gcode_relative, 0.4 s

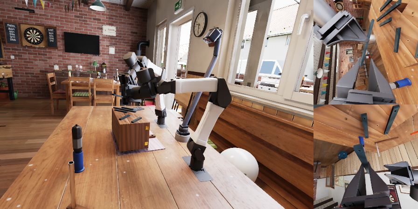R 396 23 298, 47 59 -66, -79 61 -1, 13. L 381 108 316, 59 -76 -26, -2 30 -95, 26. Camera 474 923 483, -28 -93 -24, -96 27 7

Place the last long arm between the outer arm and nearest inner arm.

T1 G91 G1 X-36.7 Y27.8 Z-60.0 A-10.6 B9.5 C-1.9 S2.6
T2 G91 G1 X-26.0 Y32.4 Z-36.5 A-6.9 B22.6 C2.7 S26.3
